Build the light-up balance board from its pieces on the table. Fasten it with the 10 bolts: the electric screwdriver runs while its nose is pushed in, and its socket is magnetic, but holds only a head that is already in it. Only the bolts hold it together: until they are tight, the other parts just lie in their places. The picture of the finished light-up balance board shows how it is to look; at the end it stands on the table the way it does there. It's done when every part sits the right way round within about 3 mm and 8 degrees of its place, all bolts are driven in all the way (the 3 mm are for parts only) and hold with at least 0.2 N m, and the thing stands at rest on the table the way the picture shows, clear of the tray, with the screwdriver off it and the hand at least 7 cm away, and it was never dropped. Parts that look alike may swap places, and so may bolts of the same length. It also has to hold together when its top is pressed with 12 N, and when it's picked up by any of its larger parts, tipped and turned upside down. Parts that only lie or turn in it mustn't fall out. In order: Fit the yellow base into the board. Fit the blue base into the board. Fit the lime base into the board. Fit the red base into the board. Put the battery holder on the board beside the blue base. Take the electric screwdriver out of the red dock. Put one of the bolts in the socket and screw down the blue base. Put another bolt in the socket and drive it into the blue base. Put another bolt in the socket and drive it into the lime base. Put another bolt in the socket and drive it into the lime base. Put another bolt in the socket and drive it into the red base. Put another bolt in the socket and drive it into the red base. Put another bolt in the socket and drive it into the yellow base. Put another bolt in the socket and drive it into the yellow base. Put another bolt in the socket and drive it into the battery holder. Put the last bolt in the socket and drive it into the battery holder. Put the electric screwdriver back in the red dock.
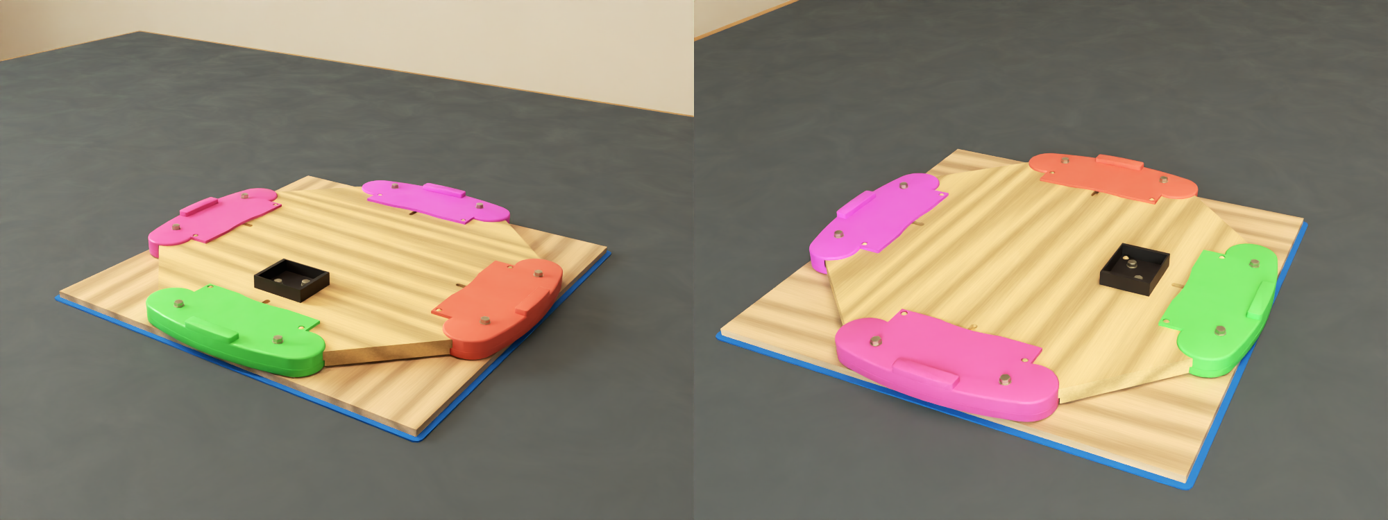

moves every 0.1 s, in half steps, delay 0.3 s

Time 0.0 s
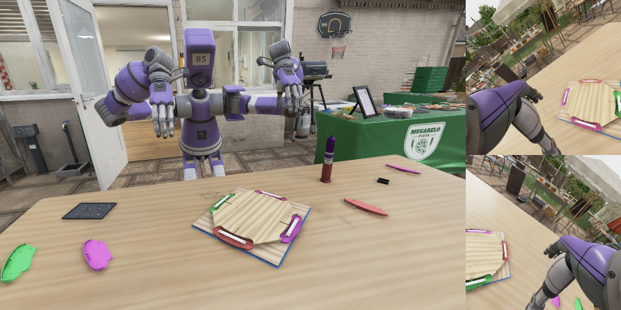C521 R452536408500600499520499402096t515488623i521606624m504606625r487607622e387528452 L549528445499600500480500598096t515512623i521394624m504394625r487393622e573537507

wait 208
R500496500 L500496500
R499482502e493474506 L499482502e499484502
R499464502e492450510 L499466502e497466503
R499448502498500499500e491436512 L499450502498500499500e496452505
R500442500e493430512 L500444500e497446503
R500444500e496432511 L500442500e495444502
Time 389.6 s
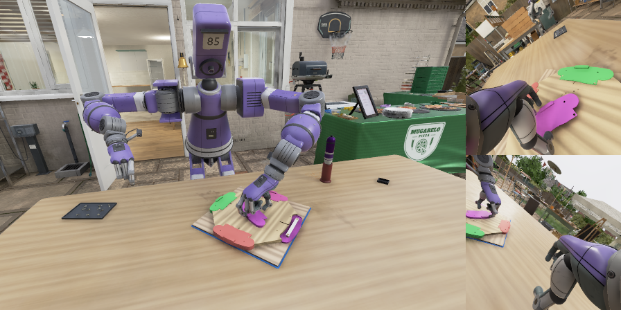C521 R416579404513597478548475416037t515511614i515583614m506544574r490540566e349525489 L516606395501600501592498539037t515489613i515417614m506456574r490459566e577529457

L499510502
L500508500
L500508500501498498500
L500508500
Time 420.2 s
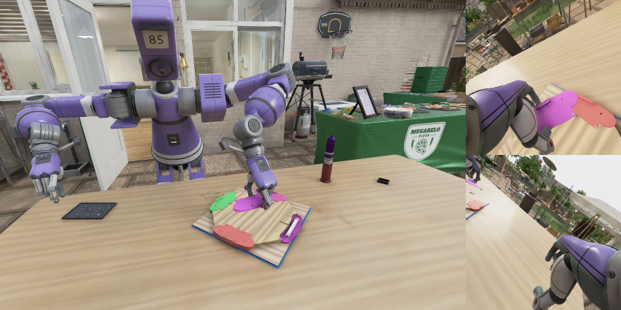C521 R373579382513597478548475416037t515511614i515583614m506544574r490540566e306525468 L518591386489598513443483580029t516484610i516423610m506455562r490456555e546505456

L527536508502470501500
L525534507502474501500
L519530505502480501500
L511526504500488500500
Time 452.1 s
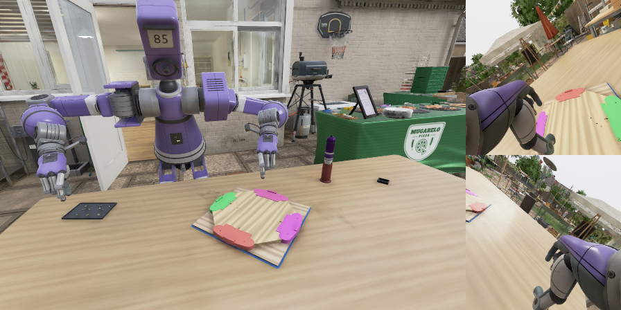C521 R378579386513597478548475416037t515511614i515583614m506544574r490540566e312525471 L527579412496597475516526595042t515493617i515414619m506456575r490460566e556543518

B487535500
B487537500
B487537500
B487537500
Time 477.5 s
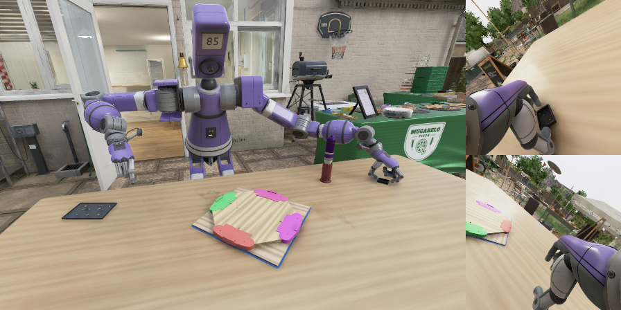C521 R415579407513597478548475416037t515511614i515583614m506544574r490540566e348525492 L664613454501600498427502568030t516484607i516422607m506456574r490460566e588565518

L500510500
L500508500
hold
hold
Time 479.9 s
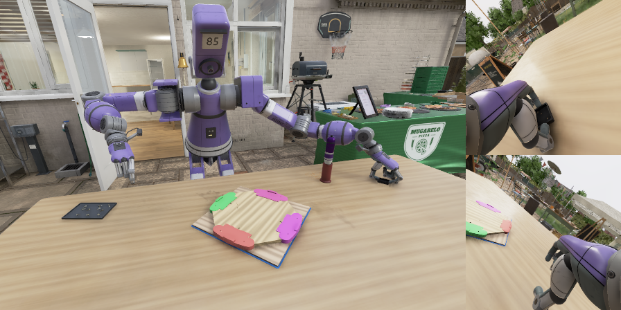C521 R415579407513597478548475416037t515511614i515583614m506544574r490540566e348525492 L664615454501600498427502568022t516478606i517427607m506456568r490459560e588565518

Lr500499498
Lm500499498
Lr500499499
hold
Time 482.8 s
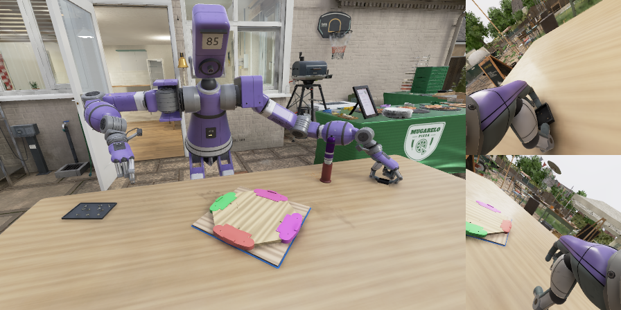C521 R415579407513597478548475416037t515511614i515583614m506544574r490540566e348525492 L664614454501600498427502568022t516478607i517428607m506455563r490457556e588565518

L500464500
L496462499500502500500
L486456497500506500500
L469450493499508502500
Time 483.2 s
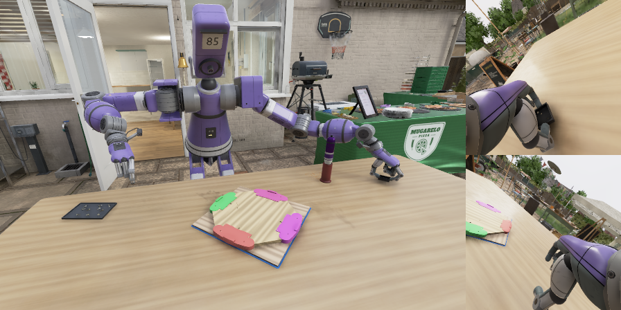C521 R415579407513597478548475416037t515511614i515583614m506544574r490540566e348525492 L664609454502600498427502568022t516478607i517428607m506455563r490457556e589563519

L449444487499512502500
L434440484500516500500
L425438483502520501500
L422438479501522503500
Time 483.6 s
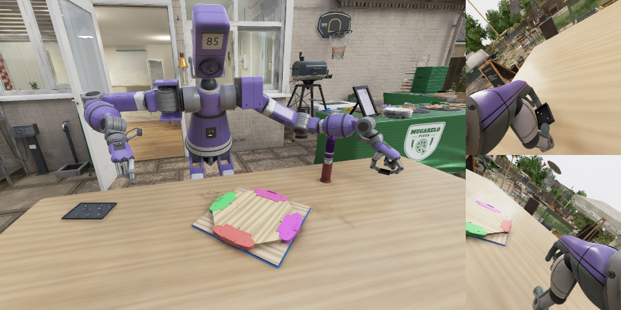C521 R415579407513597478548475416037t515511614i515583614m506544574r490540566e348525492 L659600452501600498430502571022t516478607i517428607m506455563r490457556e589562523

L420434474499522502500
L418432474499522502500
L418432474501522503500
L416438473501524503500
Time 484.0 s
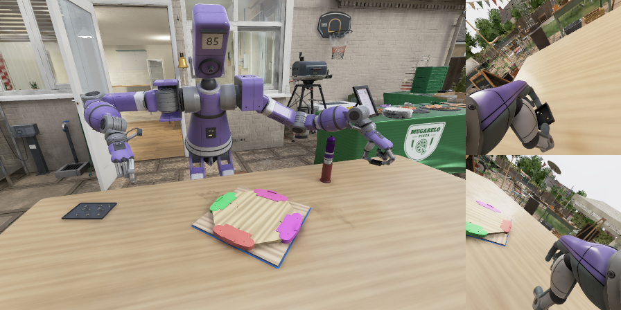C521 R415579407513597478548475416037t515511614i515583614m506544574r490540566e348525492 L646588449501600498439502579022t516478607i517428607m506455563r490457556e589562527

L417452471501524503500
L413466470499524502500
L403478468499526502500
L399488468501526503500e501502485
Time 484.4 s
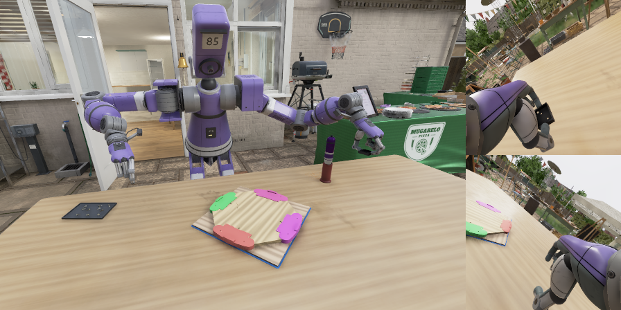C521 R415579407513597478548475416037t515511614i515583614m506544574r490540566e348525492 L629575444501600498452502588022t516478607i517428607m506455563r490457556e590559527

L397490468501528503500
L395490467499528502500
L397490468499526502500
L401492469499526502500t501494498
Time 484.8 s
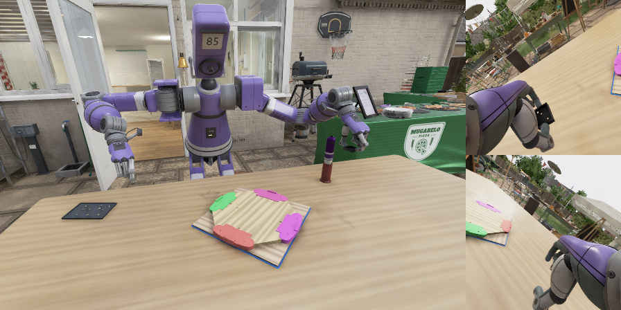C521 R415579407513597478548475416037t515511614i515583614m506544574r490540566e348524492 L607569436500600498471501596022t516478607i517428607m506455563r490457556e591557524

L403498468499526502500
L399504468499528502500
L396510470499528502500t500494498e500502453
L398514470499528502500
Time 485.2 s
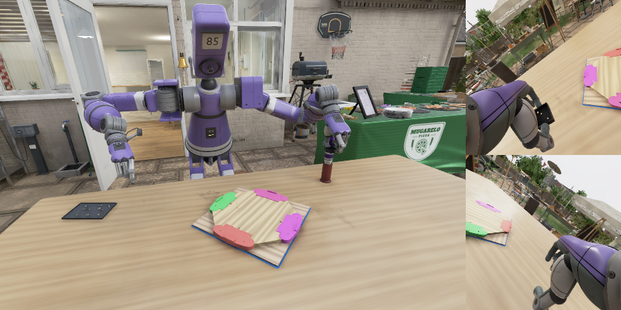C521 R415579407513597478548475416037t515511614i515583614m506544574r490540566e348524492 L586568430500600499490501599022t517478607i517428607m506455563r490457556e594553519

L401516469499526502500
L403516468499526502500
L401522467499526502500
L403532468500526500500
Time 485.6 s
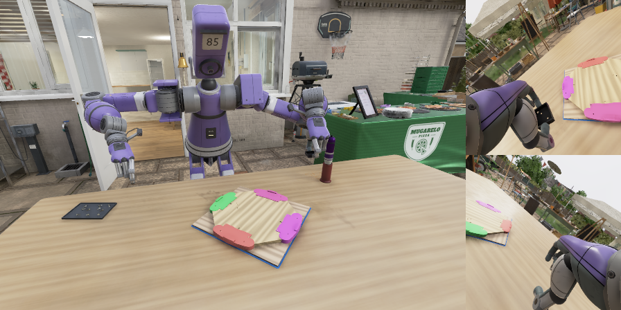C521 R415579407513597478548475416037t515511614i515583614m506544574r490540566e348525492 L565570423499600499509501600022t517478606i517428607m506455563r490457556e593555508

L409546470500524500500
L416558473500524500500
L420566474499522502500
L421566477499522502500
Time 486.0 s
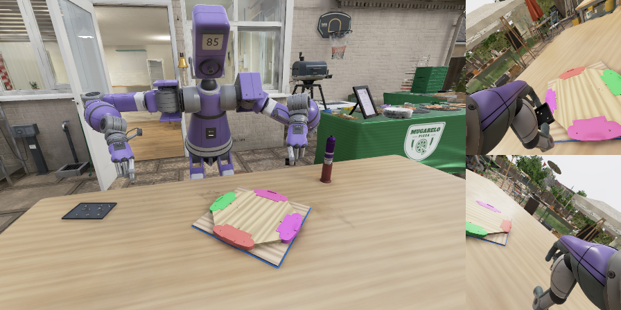C521 R415579407513597478548475416037t515511614i515583614m506544574r490540566e348525492 L545575417499600500527500596022t517478606i517428607m506455563r490457556e586563495

L425564478500520500500
L423564478500520500500i501506498
L419566476500520500500
L423564478499520502500
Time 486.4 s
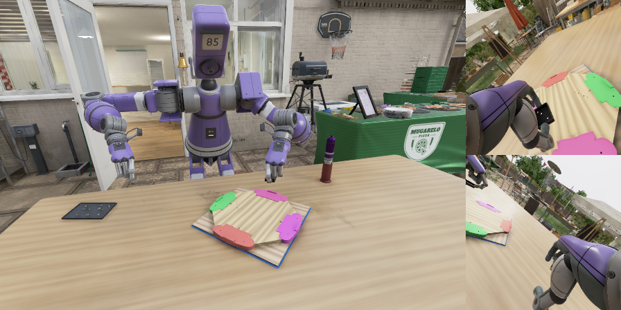C521 R415579407513597478548475416037t515511614i515583614m506544574r490540566e348525492 L529589411499600500542500591022t517478606i517428607m506455563r490457556e577572488

L437552481497516501500
L456536488498512499500
L477518493500506500500
L491508496
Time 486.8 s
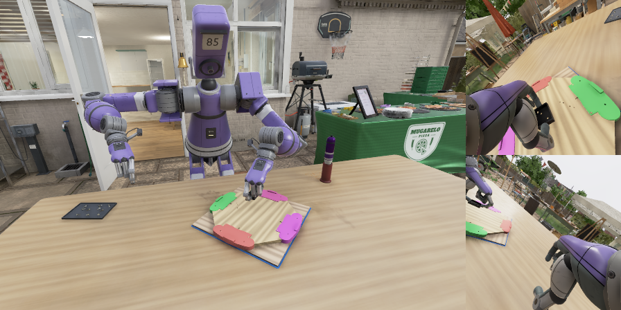C521 R415579407513597478548475416037t515511614i515583614m506544574r490540566e348525492 L515600407499600501553500585022t517478606i517428607m506455563r490457556e570577483

L499502497
hold
hold
hold
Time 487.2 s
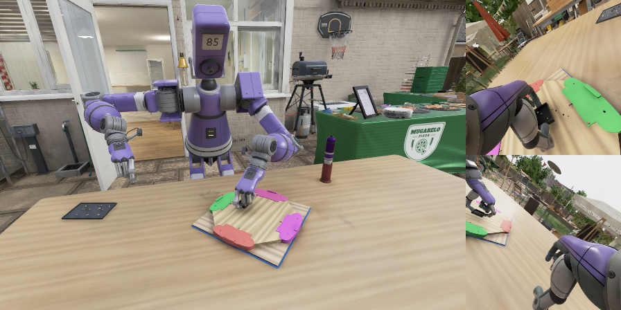C521 R415579407513597478548475416037t515511614i515583614m506544574r490540566e348525492 L508606405499600501558500582022t517478606i517428607m506455563r490457556e565580481

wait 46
L497500501
L491502507498500499500
L482504515
L473506522499498497500
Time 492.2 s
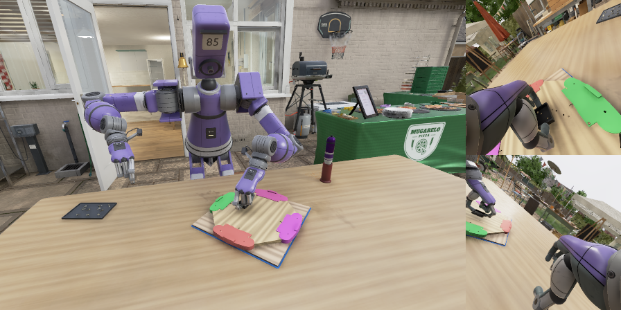C521 R415579407513597478548475416037t515511614i515583614m506544574r490540566e348525492 L508606405499600501557500582022t517478606i517428607m506455563r490457556e565580481

L473508522499498497500
L482512515
L493514506
L499510502
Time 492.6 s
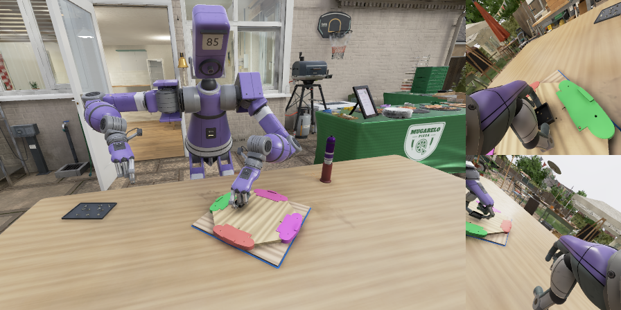C521 R415579407513597478548475416037t515511614i515583614m506544574r490540566e348525492 L504607408500600500557500582022t517478606i517428607m506455563r490457556e564582482

hold
hold
hold
hold
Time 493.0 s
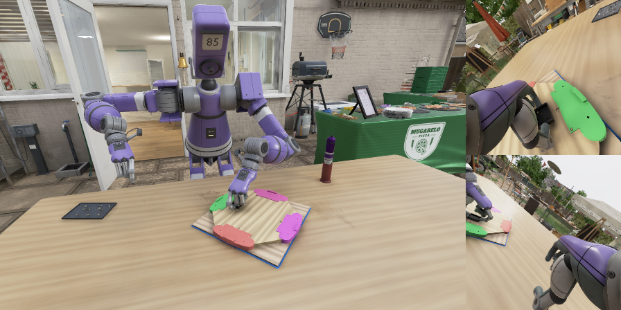C521 R415579407513597478548475416037t515511614i515583614m506544574r490540566e348525492 L503609409500600500557500582022t517478606i517428607m506455563r490457556e563582483

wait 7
L500504500
L500506500501498498500
L500508500
L500506500
hold
L500504500t501494499
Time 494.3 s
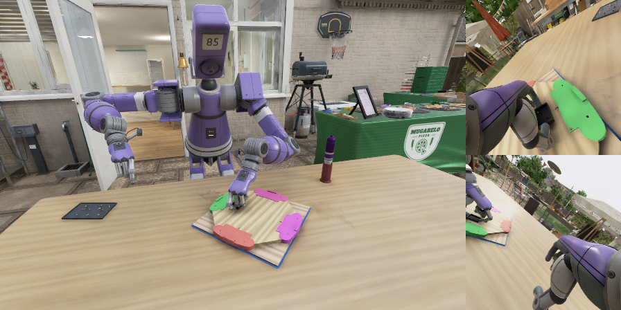C521 R415579407513597478548475416037t515511614i515583614m506544574r490540566e348525492 L503610409501600500556500583022t517478606i517428607m506455563r490457556e563583483

hold
hold
hold
hold
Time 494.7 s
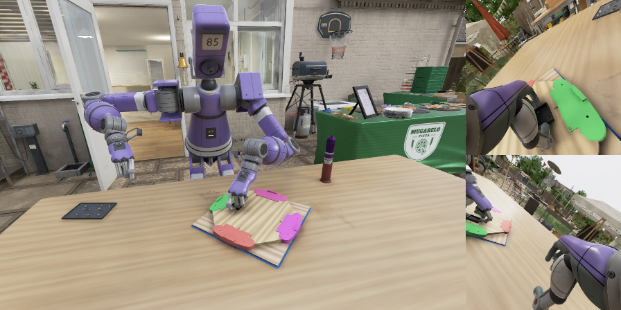C521 R415579407513597478548475416037t515511614i515583614m506544574r490540566e348525492 L503610409501600500556500583022t517478606i517428607m506455563r490457556e563583483

Le493504506
hold
hold
hold
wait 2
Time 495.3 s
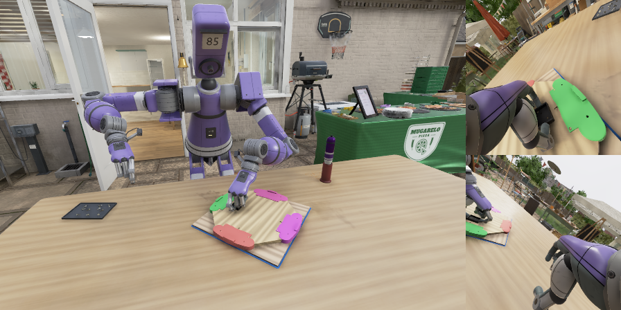C521 R415579407513597478548475416037t515511614i515583614m506544574r490540566e348524492 L503610409501600500556500583022t517478607i517428607m506455563r490457556e562583484

hold
L501502498
hold
L503500499
L504500501
L503502503i500506499
L500502504
L497502501500500500500
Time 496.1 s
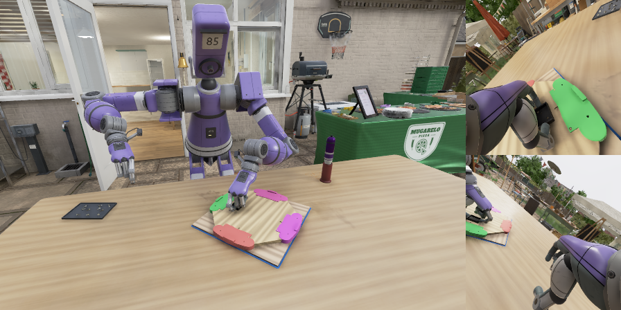C521 R415579407513597478548475416037t515511614i515583614m506544574r490540566e348525492 L503610409501600500556500583022t517478607i517428607m506455563r490457556e562583484

hold
L499502497
hold
L501504498
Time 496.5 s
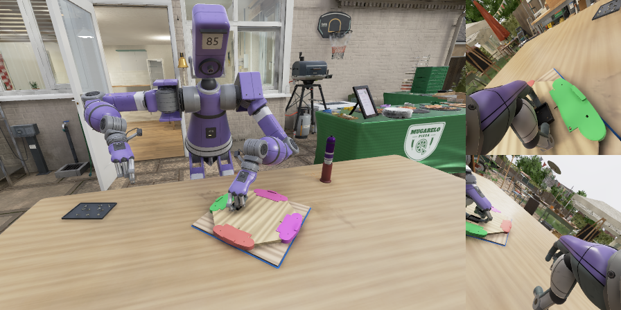C521 R415579407513597478548475416037t515511614i515583614m506544574r490540566e348525492 L503610409501600500556500583021t517478607i517428607m506455563r490457556e562583484

L503504499
Lt500493498
L503502503t500496499i501504499
L501502503m500500501r500500501
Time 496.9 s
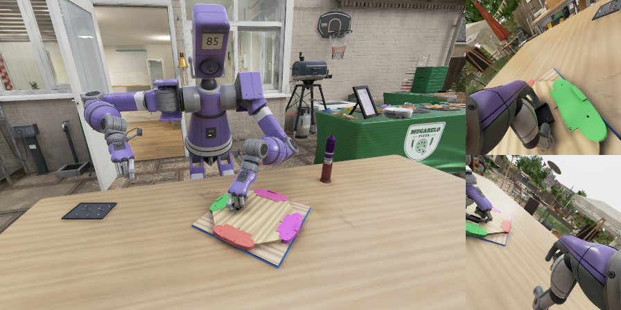C521 R415579407513597478548475416037t515511614i515583614m506544574r490540566e348525492 L503610409501600500556500583019t517477606i517429607m506455563r490457556e562583484

Lt500498499i501504499
Li500504499m500501502r500501502
Lm500501503r500501502
Lr500501502
hold
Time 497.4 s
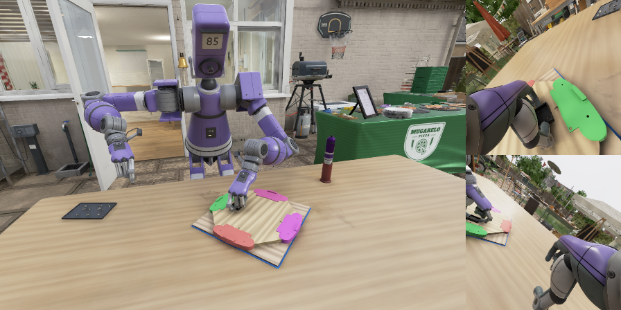C521 R415579407513597478548475416037t515511614i515583614m506544574r490540566e348525492 L503610409501600499556500583019t517476606i517429607m506455564r490457557e562583484

Lm500500501r500500501
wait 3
Lt499498500
hold
hold
Lt500498500
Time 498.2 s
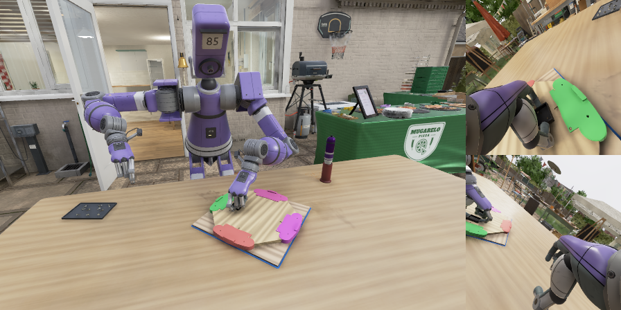C521 R415579407513597478548475416037t515511614i515583614m506544574r490540566e348525492 L503610409501600500556500583019t517476606i517429607m506456567r490458559e562583484

L500502500
Lt500499500i500503500
Li500501500
Lt500501500i500499500
Li500498500
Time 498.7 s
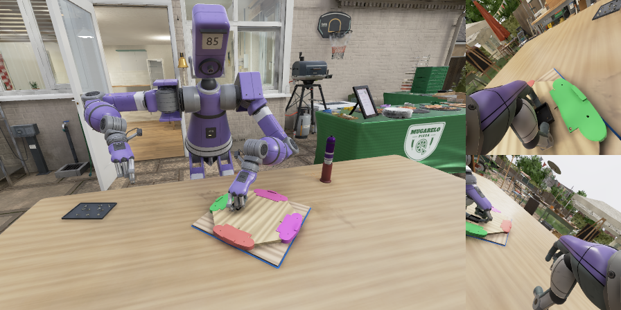C521 R415579407513597478548475416037t515511614i515583614m506544574r490540566e348525492 L503610409501600500556500583019t517476606i517429607m506456567r490458559e562583484

Lt500503500i500497500
Lt500504500i500497500
Lt499504500i499497500
hold
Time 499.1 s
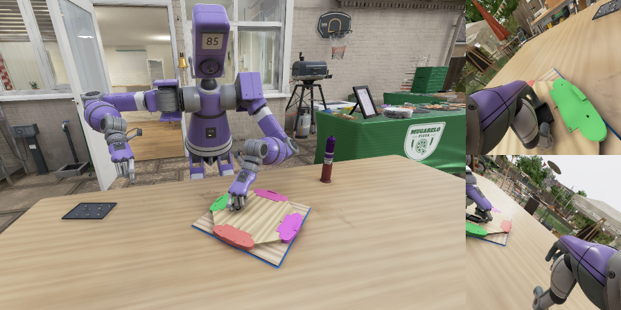C521 R415579407513597478548475416037t515511614i515583614m506544574r490540566e348525492 L503610409501600500556500583020t517477606i517427607m506456567r490458559e562583484

Lt499505501i499496500
L500498500t500504501i499495502m500500504r500501503
Li499494503m500501505r500501505
Lt500503501i499497502m500500505r500501505
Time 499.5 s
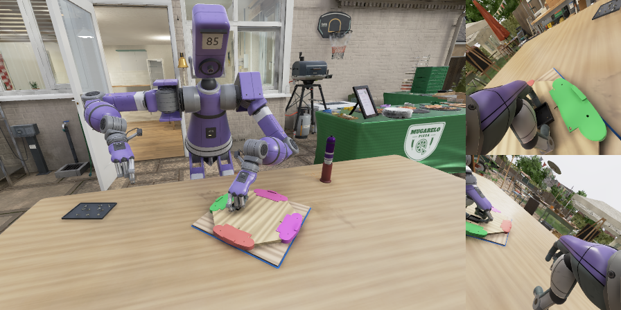C521 R415579407513597478548475416037t515511614i515583614m506544574r490540566e348525492 L503611409501600500556500583026t516481606i516425606m506456567r490458559e562583484

L500500500t500501500m500500504r500501504
L501498498i499498501
L501494498
L500488500
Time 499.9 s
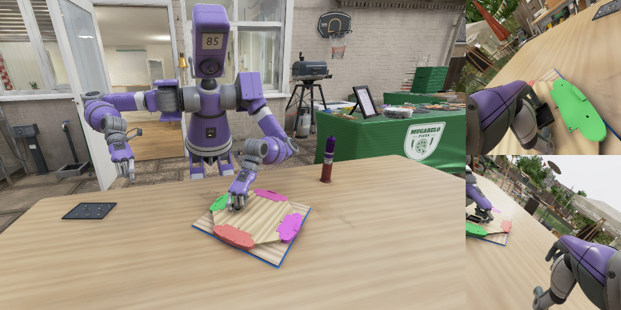C521 R415579407513597478548475416037t515511614i515583614m506544574r490540566e348525492 L503610409501600500556500583031t516485607i516421608m506456573r490460565e562583484

L500482500i500502499
L500480500
L500480500
Li500501499
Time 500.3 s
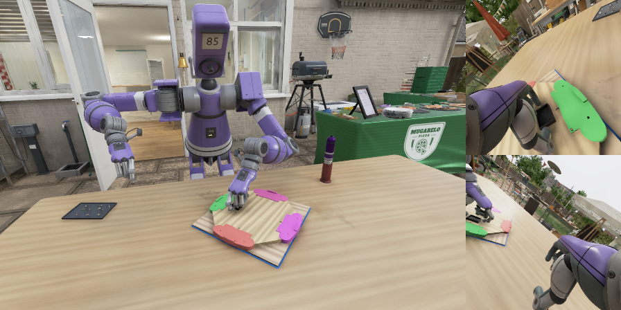C521 R415579407513597478548475416037t515511614i515583614m506544574r490540566e348525492 L503608409501600500556500583032t516485607i515419609m506456574r490460566e562583483

hold
L500500500
hold
hold
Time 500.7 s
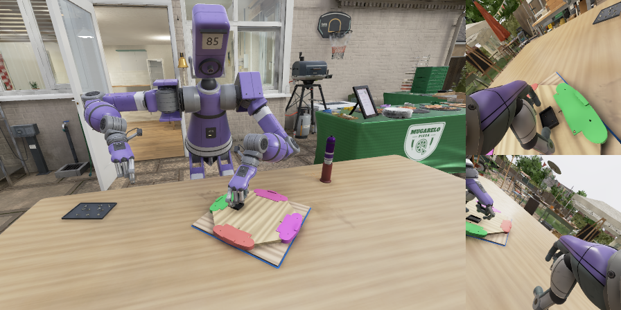C521 R415579407513597478548475416037t515511614i515583614m506544574r490540566e348525492 L503605409501600500556500583030t516485607i516422607m506456574r490460566e562582482

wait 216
L500492500
L500484500
L498470499
L500460500
L511456504497498501500
L528458511497494501500
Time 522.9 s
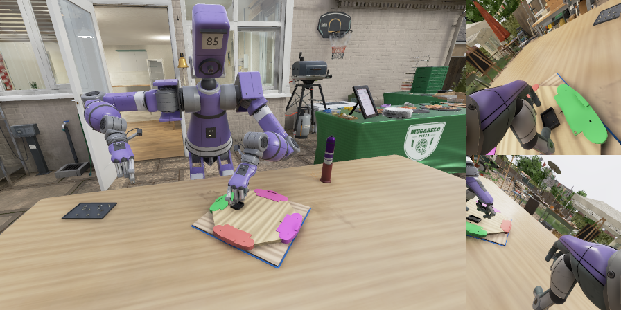C521 R415579407513597478548475416037t515511614i515583614m506544574r490540566e348525492 L503602409501600500556500583030t516485607i516422607m506456574r490460566e562581481

L552464520495490502500
L570466529492486504500
L585472536492484505500
L592472539490482505500
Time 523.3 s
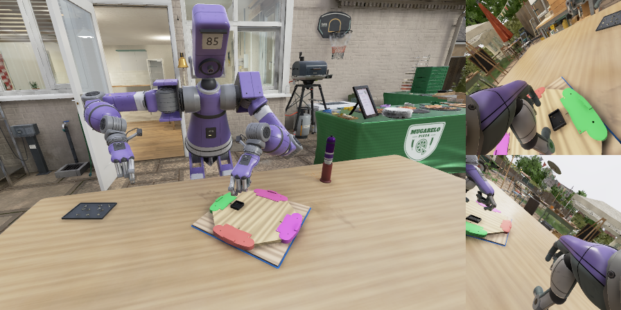C521 R415579407513597478548475416037t515511614i515583614m506544574r490540566e348525492 L509593411500600497553502585030t516485607i516422607m506456574r490460566e567578482

L598474541490480505500
L598474541490480505500
L596476540489480507500
L592476539490482505500e544444606
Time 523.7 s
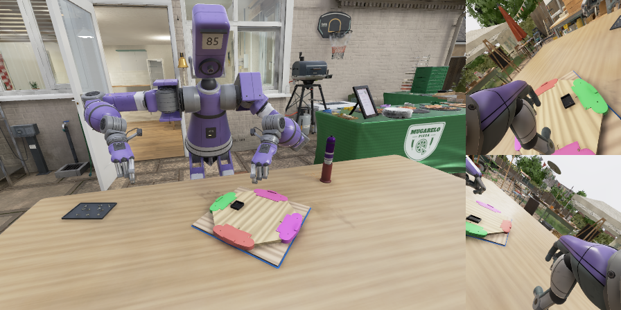C521 R415579407513597478548475416037t515511614i515583614m506544574r490540566e348525492 L527587419497599490541511590030t516485607i516422607m506456574r490460566e580573499

L590478540492482505500
L584482538492482504500e509468595
L577484533492484504500
L570484529492486504500
